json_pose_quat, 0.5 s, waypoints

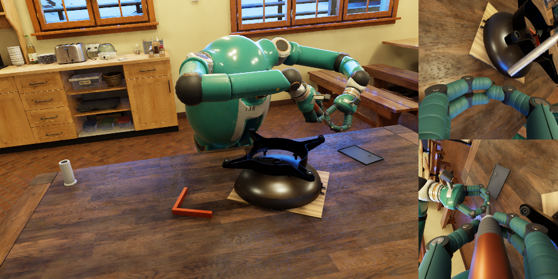R 443 0 233, -1 75 -66, 24 -64 -73, 18, tips 0 -19 146, 12 16 146, -12 18 146. L 439 104 135, -1 -72 -69, -65 -52 56, 0, tips 0 6 128, 12 -4 130, -12 -5 129. Base. Camera 1001 -917 614, -73 55 -41, 63 77 -8
{"right": {"position": [0.443, 0.000, 0.233], "rotation": [0.412, -0.903, -0.111, -0.048], "gripper": 0.018, "thumb": [0.000, -0.019, 0.146], "index": [0.012, 0.016, 0.146], "middle": [-0.012, 0.018, 0.146]}, "left": {"position": [0.439, 0.104, 0.135], "rotation": [0.370, 0.862, -0.319, 0.131], "gripper": 0.000, "thumb": [0.000, 0.006, 0.128], "index": [0.012, -0.004, 0.130], "middle": [-0.012, -0.005, 0.129]}, "base": [0.000, 0.000, 0.000]}

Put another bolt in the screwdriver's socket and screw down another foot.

{"right": {"position": [0.443, 0.002, 0.230], "rotation": [0.411, -0.903, -0.111, -0.048], "gripper": 0.003, "thumb": [0.000, -0.001, 0.138], "index": [0.012, 0.004, 0.141], "middle": [-0.012, 0.001, 0.139]}, "left": {"position": [0.439, 0.102, 0.133], "rotation": [0.370, 0.864, -0.315, 0.133], "thumb": [0.000, 0.004, 0.128], "index": [0.012, -0.003, 0.129], "middle": [-0.012, -0.003, 0.128]}}
